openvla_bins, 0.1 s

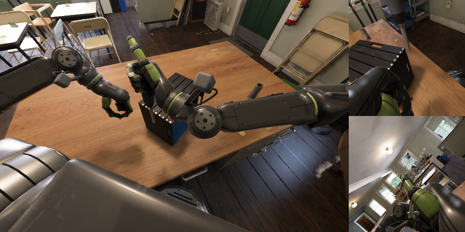R -132 -93 288, -99 -4 -10, -1 -89 45, 0, tips 64 95 80, 22 34 63, 6 32 58, -12 29 54, -28 42 70. L -195 7 478, -2 84 54, -98 9 -17, 0, tips 18 -39 106, 19 -52 108, 6 -44 67, -10 -42 60, -21 -41 54. Base. Camera 608, 0 -59 -81

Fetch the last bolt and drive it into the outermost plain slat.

128 128 128 128 128 128 0 128 128 128 128 128 128 128 128 128 128 128 128 128 128 128 140 123 130 128 138 139 1 128 128 128 128 128 128 128 128 128 128 128 128 128 128 128 128 128 128
